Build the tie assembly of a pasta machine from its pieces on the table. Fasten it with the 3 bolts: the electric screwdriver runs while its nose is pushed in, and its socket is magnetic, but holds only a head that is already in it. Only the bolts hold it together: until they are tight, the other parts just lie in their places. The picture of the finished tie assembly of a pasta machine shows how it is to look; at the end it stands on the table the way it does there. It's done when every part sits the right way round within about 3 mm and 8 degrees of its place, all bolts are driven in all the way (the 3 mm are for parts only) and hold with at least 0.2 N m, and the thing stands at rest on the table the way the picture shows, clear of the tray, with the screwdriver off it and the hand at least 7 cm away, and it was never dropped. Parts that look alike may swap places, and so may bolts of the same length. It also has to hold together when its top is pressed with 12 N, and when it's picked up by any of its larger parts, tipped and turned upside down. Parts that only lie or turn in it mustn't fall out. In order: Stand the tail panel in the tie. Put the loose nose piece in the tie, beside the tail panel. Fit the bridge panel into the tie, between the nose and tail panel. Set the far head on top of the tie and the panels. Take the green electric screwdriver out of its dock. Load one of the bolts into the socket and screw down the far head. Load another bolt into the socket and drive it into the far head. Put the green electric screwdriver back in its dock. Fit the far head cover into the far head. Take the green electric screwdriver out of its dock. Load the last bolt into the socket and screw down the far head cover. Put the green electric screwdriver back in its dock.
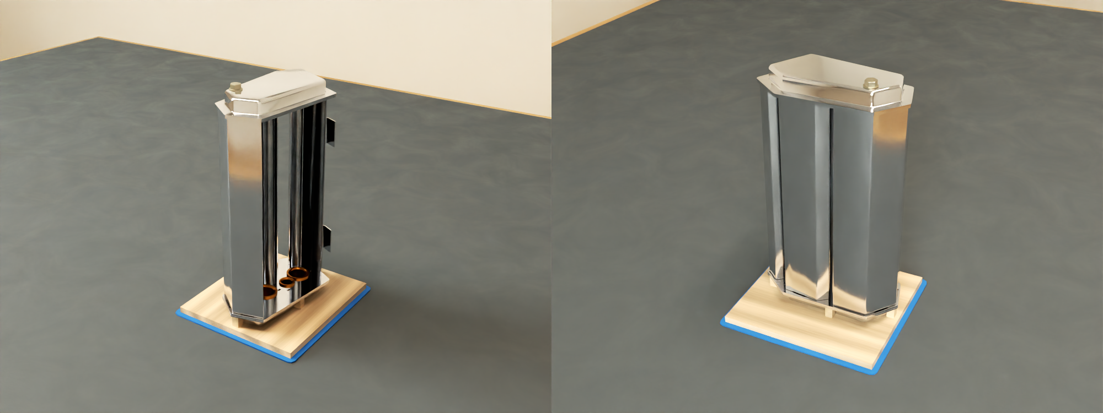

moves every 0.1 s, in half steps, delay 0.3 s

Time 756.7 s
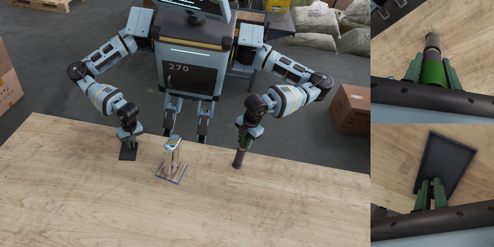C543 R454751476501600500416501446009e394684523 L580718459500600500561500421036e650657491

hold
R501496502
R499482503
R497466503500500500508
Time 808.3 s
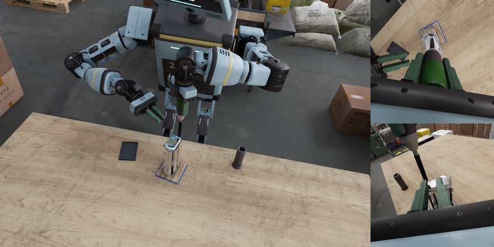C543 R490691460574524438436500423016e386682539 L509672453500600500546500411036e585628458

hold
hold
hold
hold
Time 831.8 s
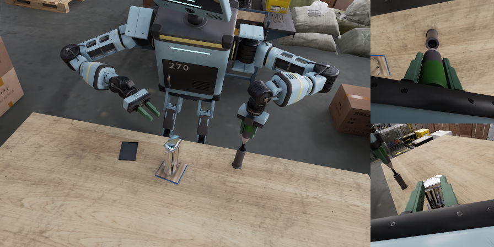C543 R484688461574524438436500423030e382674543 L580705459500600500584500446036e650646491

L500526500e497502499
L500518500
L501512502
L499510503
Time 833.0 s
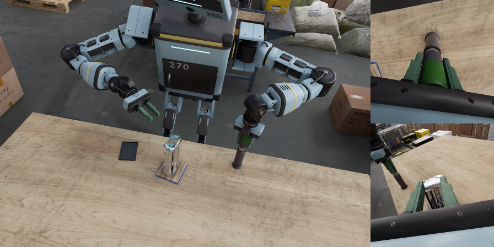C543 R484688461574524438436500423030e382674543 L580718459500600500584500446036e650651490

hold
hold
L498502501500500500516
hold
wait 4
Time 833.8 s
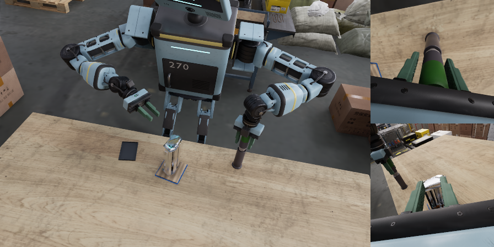C543 R483688461574524438436500423030e382674543 L579719459500600500584500446052e649651490

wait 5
L500492500
L500476500
L500458500
L500444500
L500432500
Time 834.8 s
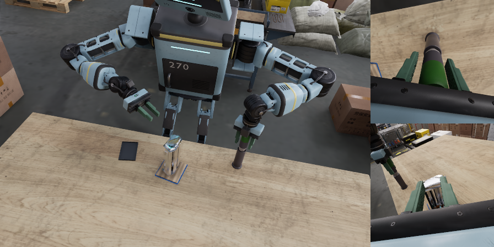C543 R484688461574524438436500423030e382674543 L579718459500600500584500446052e650651490

L500420500
L500418500
L500432500
L500448500e499476498
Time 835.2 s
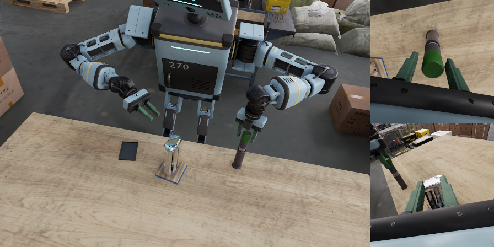C543 R484688461574524438436500423030e382674543 L579706459500600500584500446052e650647491

L502462499
L500474500
L500486500
hold
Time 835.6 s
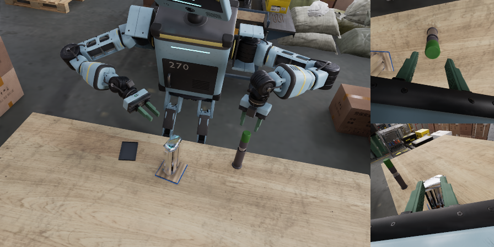C543 R484688461574524438436500423030e382674543 L580691459500600500584500446052e650642491

hold
hold
hold
hold
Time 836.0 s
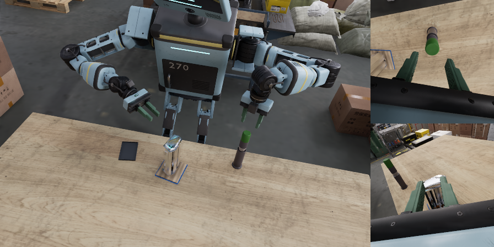C543 R483688461574524438436500423030e382674543 L580687459500600500584500446052e650641490

hold
hold
hold
hold
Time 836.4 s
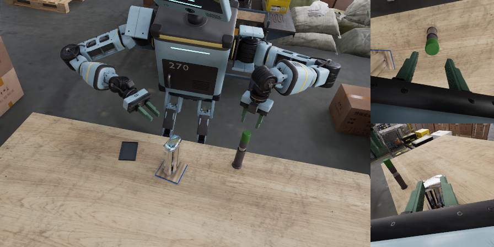C543 R484688461574524438436500423030e382674543 L580687459500600500584500446052e650641490

hold
hold
hold
hold
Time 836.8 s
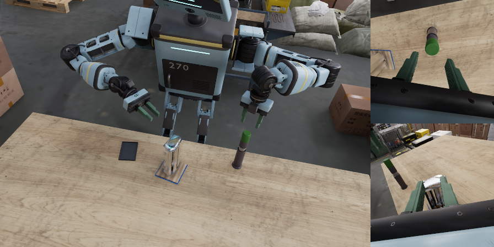C543 R484688461574524438436500423030e382674543 L580687459500600500584500446052e650641490

done
